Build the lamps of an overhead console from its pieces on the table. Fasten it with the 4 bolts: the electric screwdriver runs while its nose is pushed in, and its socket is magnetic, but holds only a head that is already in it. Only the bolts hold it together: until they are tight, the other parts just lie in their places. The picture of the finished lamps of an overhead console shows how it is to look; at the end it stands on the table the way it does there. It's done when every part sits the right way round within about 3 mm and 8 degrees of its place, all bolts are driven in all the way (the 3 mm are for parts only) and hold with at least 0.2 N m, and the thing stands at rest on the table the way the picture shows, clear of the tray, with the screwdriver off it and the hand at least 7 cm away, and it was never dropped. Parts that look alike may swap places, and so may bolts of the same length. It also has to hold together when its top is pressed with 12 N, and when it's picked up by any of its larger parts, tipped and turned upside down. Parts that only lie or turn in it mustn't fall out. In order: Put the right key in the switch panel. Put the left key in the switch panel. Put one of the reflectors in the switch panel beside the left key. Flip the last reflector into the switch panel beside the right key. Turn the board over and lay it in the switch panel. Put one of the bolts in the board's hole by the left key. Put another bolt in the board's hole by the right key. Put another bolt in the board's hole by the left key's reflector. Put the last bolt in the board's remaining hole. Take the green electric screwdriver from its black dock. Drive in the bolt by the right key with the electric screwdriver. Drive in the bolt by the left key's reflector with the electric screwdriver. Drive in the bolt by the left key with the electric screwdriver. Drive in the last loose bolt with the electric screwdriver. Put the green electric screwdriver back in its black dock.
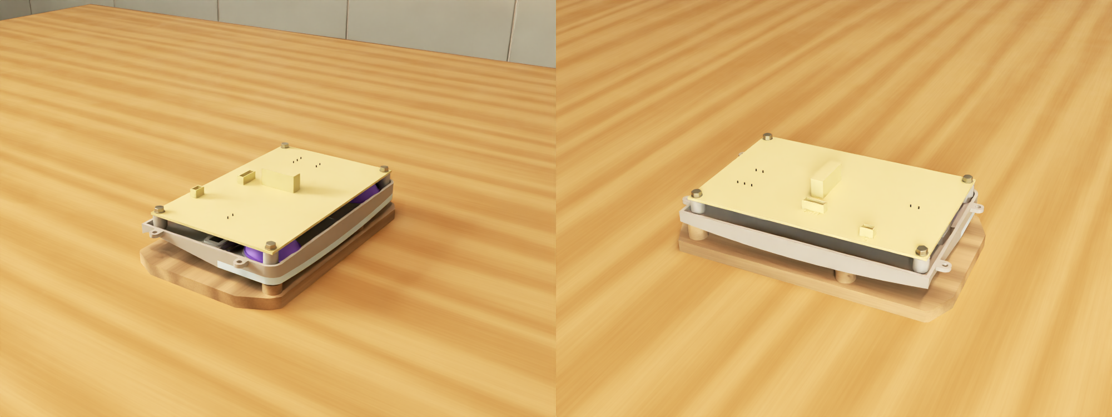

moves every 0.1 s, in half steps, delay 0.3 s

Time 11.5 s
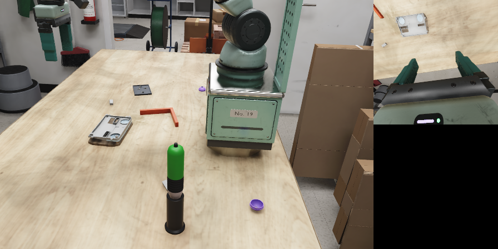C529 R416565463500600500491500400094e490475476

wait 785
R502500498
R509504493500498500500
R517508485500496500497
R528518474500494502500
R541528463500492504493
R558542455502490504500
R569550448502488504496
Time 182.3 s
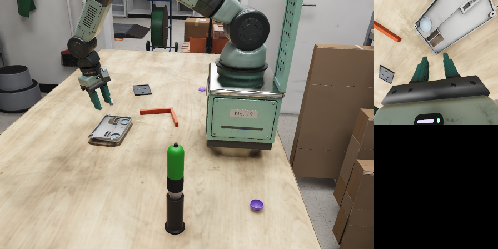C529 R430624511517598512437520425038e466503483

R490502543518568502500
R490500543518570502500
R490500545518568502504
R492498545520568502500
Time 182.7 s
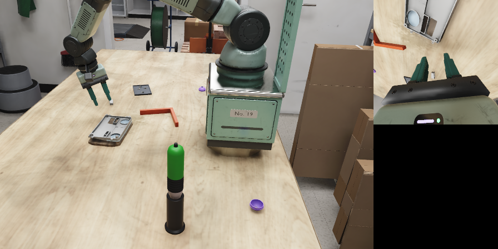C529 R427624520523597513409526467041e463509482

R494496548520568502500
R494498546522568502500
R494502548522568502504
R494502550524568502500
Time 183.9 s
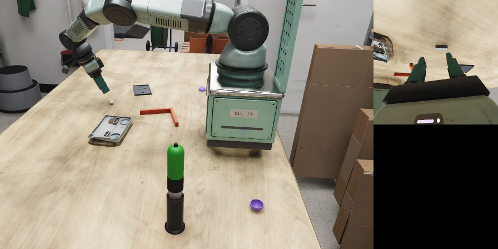C529 R423625548538592511459506591052e456534493

R500506504502506500500
hold
hold
hold
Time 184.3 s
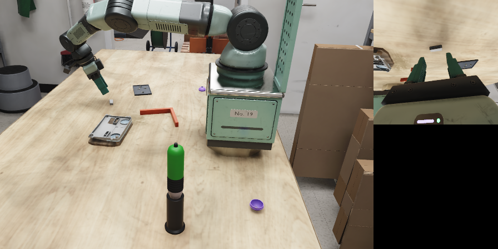C529 R423627552541591511473500596052e456540497

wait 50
R500500500500500504500
R502500502497500510500
R504498502494500518500
R506496503492500527500
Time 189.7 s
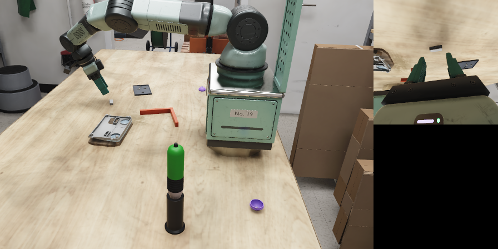C529 R423627552540591511474500596052e456540497

R508498501489500535500
R512500503489500539500
R512502505491500537500
R510502503493500530500
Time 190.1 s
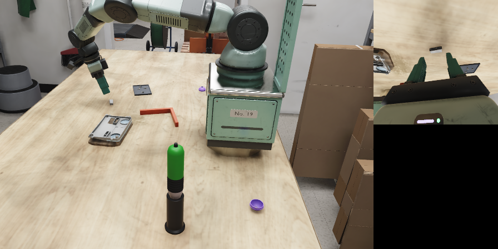C529 R424627552526596507474501596052e457532496

R506504501494500520500
R502506502497500510500
R500506502
hold
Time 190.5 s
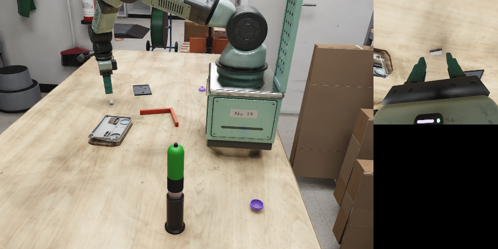C529 R426627553503600501474500596052e461518500

hold
hold
hold
hold
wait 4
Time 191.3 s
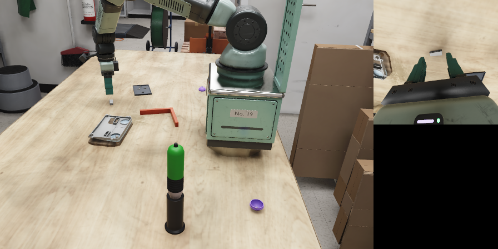C529 R426628553500600500474500596052e461517502

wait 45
R500506500
R498512500
R498522502500498502500
R500530502
R500538502
R498542500e490534499
R498538500
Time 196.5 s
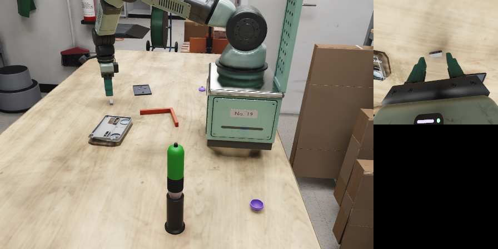C529 R426631553500600500473500596052e461519503

R500530498
R502518502
R500510500
R500504500
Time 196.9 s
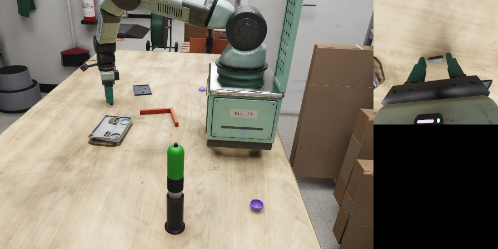C529 R425639553499600500473500596052e459525503

hold
R500502500
hold
hold
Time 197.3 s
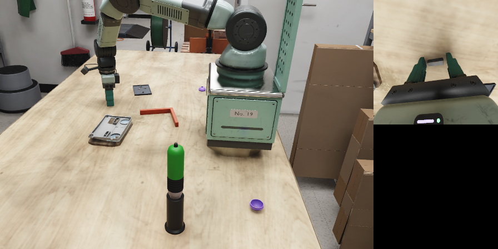C529 R426642553499600500473500596052e459527504

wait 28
R498498498
R498498496500500500492
hold
R500500500500500500492
R500500500500500500492
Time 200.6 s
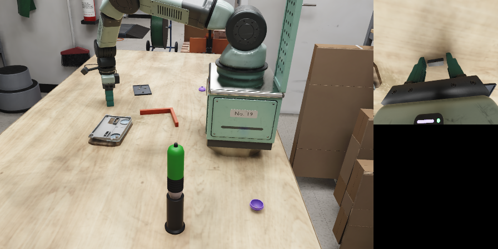C529 R425642553499600500473500596052e459527504

R500500500500500500492
hold
hold
hold
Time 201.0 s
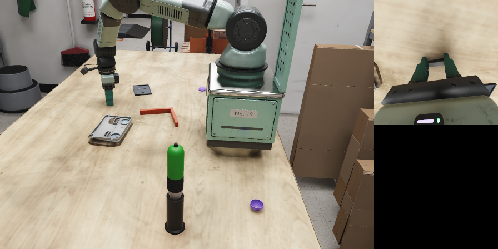C529 R425642553499600500473500596039e459527504

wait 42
R500498500
R502492500
R504484498
R508478495
R519476488
R532476479
R547482466
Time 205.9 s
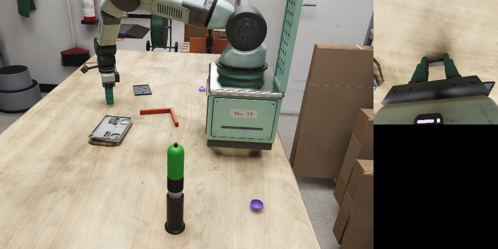C529 R426639553499600500473500596039e459525503

R558492457500502500500
R562504455
R560514459498502498500
R545520470498502498500
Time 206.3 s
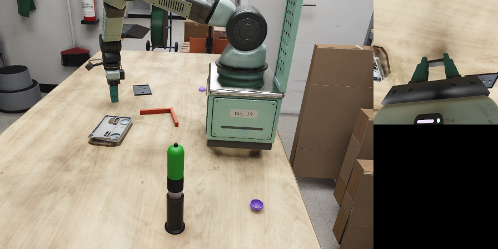C529 R433635547499600500473500596039e461517501

R528520480
R515516489
R506512495
R500508498
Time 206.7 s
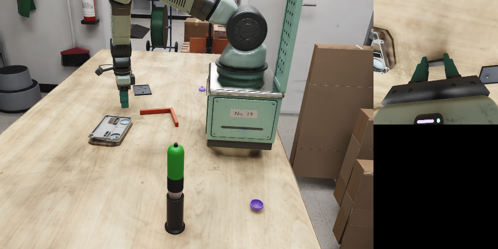C529 R444638540499600500475500597039e463511500

hold
R500502500
hold
hold
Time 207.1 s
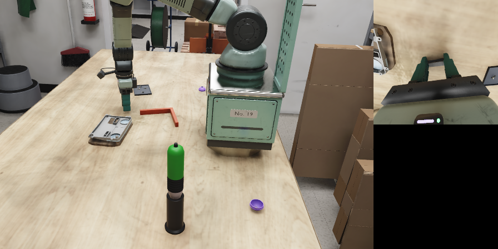C529 R445641539499600499475500597039e463512501

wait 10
R500502500
R500504500
R500506500
R498506500
hold
R500500500
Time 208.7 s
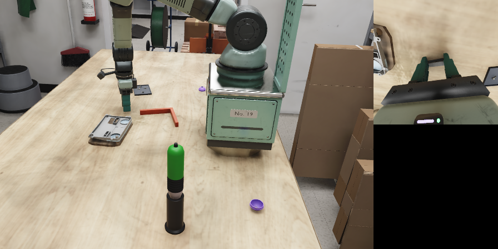C529 R445641539499600499475500597039e463512501

hold
hold
hold
hold
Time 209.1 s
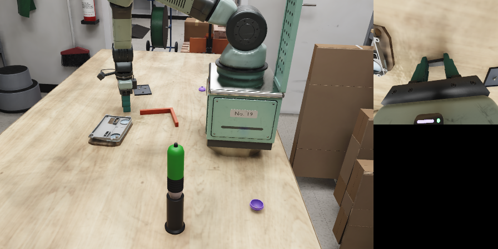C529 R445642539500600500475500597039e463513501

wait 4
R500500500500500500514
R500500500500500500513
hold
hold
hold
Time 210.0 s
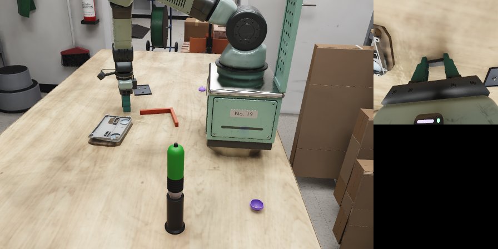C529 R445642539499600499475500597046e463513501

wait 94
R500498500
R500496500500500498500
R500492500503500494500
R500492500503500486500
R502490500506500474500
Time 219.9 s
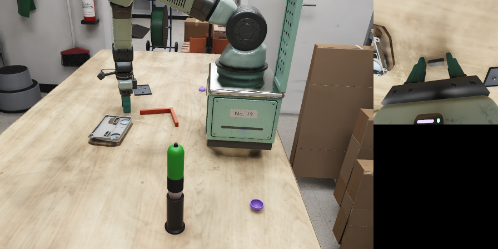C529 R445641539499600499475500597052e463513501

R502490500509500463500
R504490500512500453500
R506490503517500441500
R508492503519500437500
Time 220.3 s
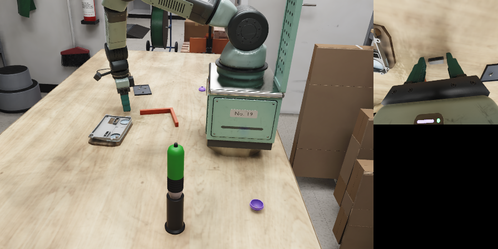C529 R445639539513599502475501597052e460516493

R506494501520500435500
R504498502517500439500
R502502502514500449500
R504506502511500461500
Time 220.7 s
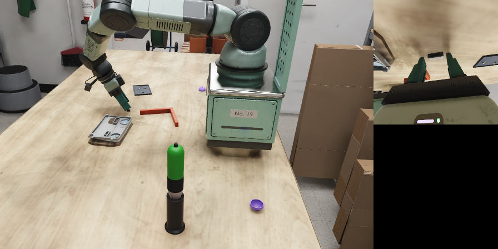C529 R446637539551585513475500597052e456535480

R504506502506500472500
R502508500503500484500
R500508500
R500508500500500498500
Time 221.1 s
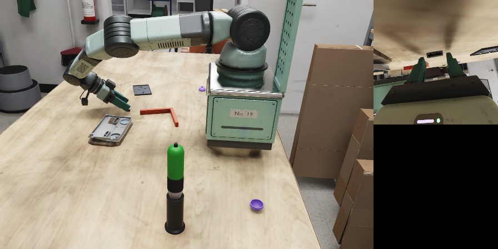C529 R447638539576562520475499597052e455556482

hold
R500502500
hold
hold
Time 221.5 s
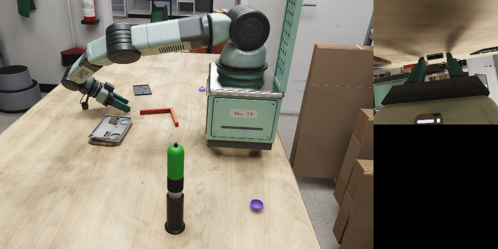C529 R447639539579558521475500597052e456561485

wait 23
R500500500500500500492
hold
hold
R500500500500500500492
hold
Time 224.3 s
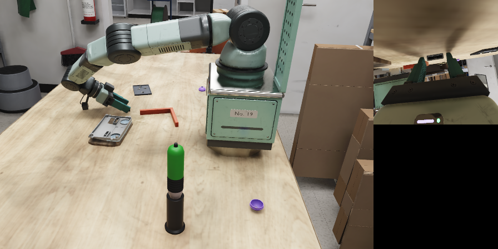C529 R447639539579558521475500597050e456562485

R500500500500500500492
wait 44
R500496498
R500490498
R498482500
R498476500
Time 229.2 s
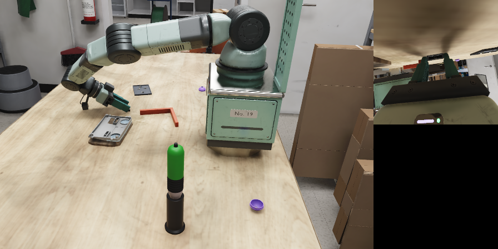C529 R447639539579558521475500597039e456562485

R498466498496498500500
R498462498492496499500
R494468499482492500500
R492476499472488502500
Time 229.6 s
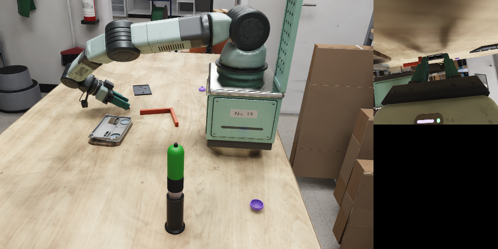C529 R447636539579558521475500597039e455559484

R488484499460482503500
R484490497451476504500
R482496494445470507500
R480502494443468509500
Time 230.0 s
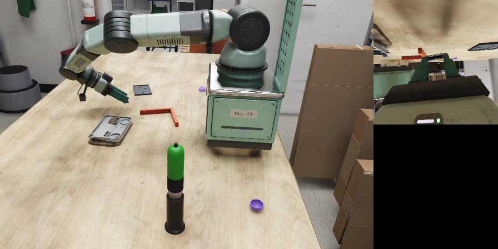C529 R446629539577561518469512594039e455552484

R480504494441466509500
R480504494441464511500
R480502494443462513500
R480502494442462515500
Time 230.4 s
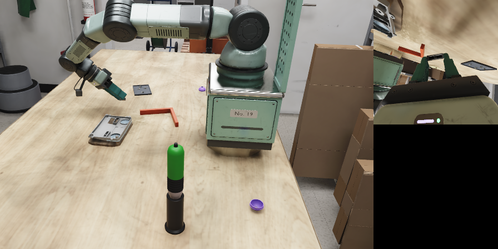C529 R442628538571569508450542576039e455544490

R478500494444462517500
R478500494444462517500
R478500494446460519500
R478502494446458521500
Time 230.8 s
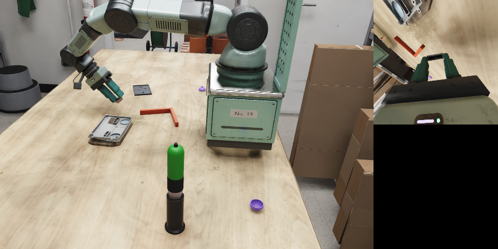C529 R438629537564577496430560538039e456540499

R478500494448458524500
R480500494450458524500
R480500494452458526500
R481502492453458528500
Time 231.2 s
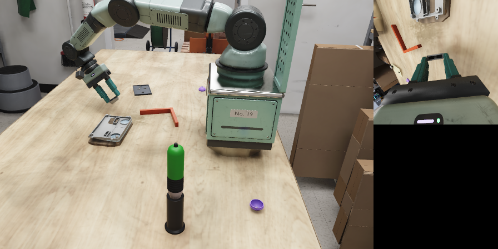C529 R433629535556581483417555492039e458537508

R483504492457462528500e510508529
R482506494462466527500
R488514497470472522500
R492522497479480516500
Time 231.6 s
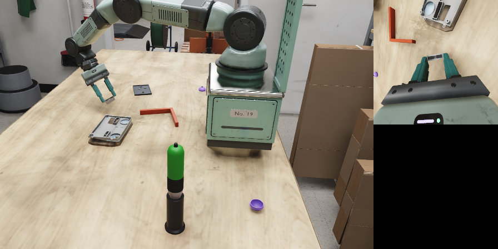C529 R429629534547583470418530452039e460537516

R494530497487488509500
R496532498494494505500
R500530498
R500524500
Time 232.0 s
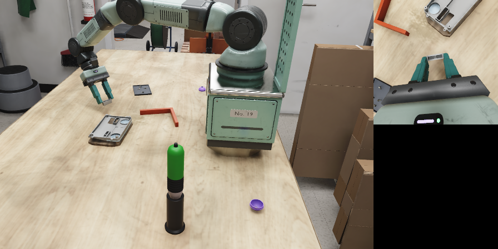C529 R427632533541582461427504432039e462540521

R500518500
R498510500500500500500
hold
R500502502
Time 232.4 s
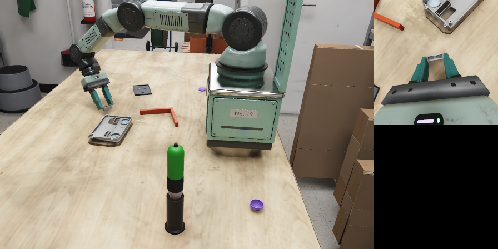C529 R426638533540582460429500429039e462546522

R500500502
hold
hold
hold
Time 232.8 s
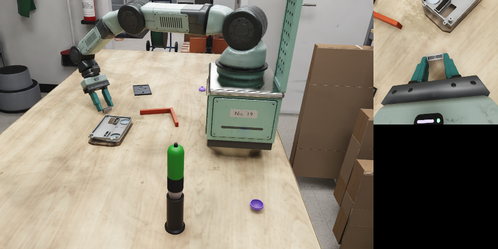C529 R426639533540582460429500429039e462547522

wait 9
R500502500
R498504500
R498506500
R500506500
hold
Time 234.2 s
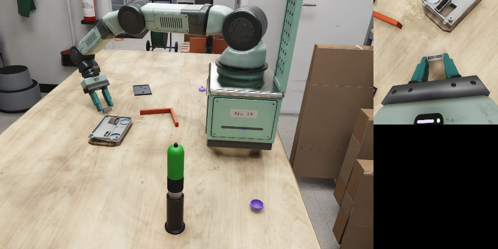C529 R426639533540582460429500429039e462548522

R502504500
R500506500
R500500500
hold
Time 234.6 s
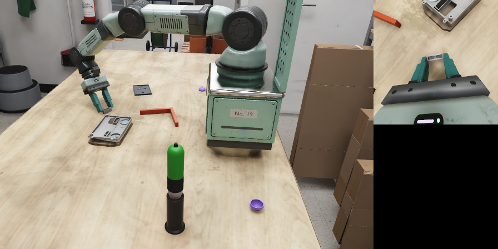C529 R426640533540582460429500429039e462549522

hold
hold
hold
hold
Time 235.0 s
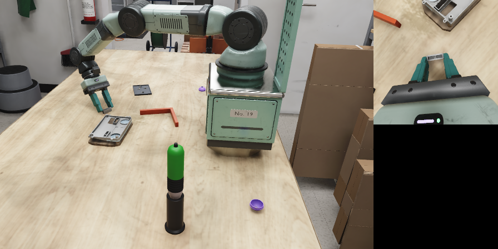C529 R426640533540582460429500429039e462549522

hold
hold
hold
R500500500500500500514
R500500500500500500513
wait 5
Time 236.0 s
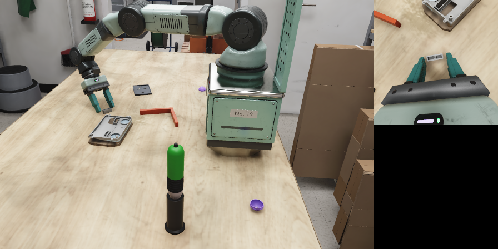C529 R426640533540582460429500429052e462549522

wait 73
R500498500
R500494500
R500488500
R500480500
R500472500
R500466500504506498500
R500466500508512497497
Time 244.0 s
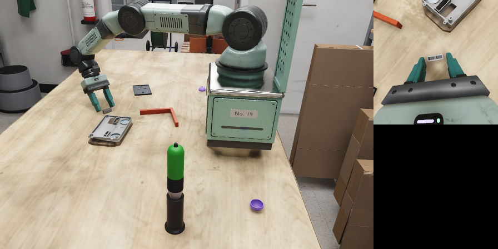C529 R426638533540582460429500429052e462548522

R500470498514522497507
R500476498520530496490
R500484498527542494496
R502494498531552495492
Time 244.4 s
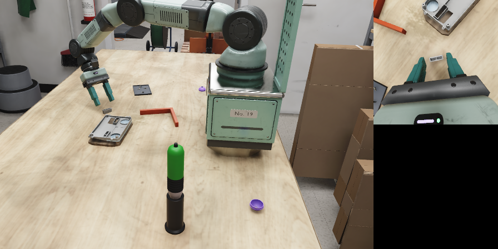C529 R426632533539583461425504434050e462540521

R504498500533560495500
R504500500530564497492
R502500498530566497500
R502500500528566498496
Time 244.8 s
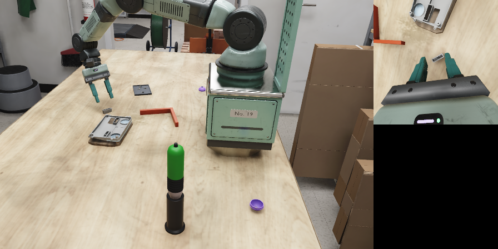C529 R426629533530589466409517463045e462529517

R500500498526564500500
R500502498522564500496
R498504498520564502500
R500506500518560504500
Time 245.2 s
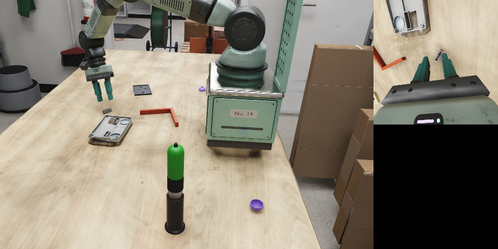C529 R427629533518595474403522513033e462520510

R500512498514550503500
R502520500510540503497
R504528500506526503500
R502530502504516502500
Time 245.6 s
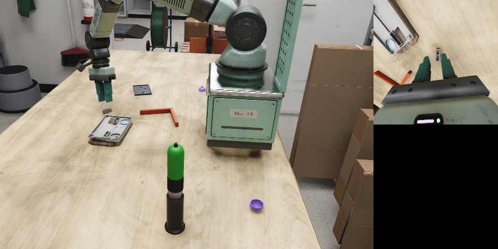C529 R427630532506598481419516556029e463515504

R502530502
R500522500
R498516500
R498510498
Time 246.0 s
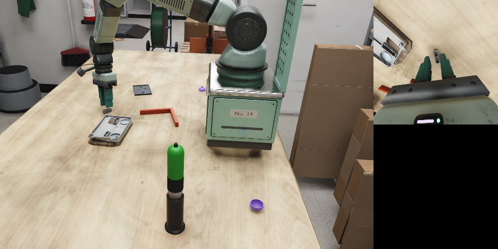C529 R427636532502599484430513570026e462516502

hold
hold
R500500500
hold
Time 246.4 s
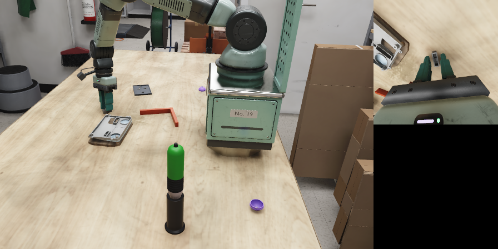C529 R427639532502599484429513570026e461519503

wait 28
R500500500500500500496
hold
R500500500500500500496
R500500500500500500496
hold
R500500500500500500496
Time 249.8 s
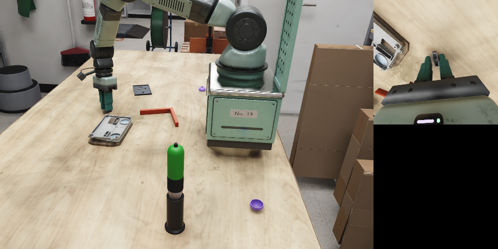C529 R427639532502599484429513570021e461519503

hold
R500500500500500500496
hold
R500500500500500500497
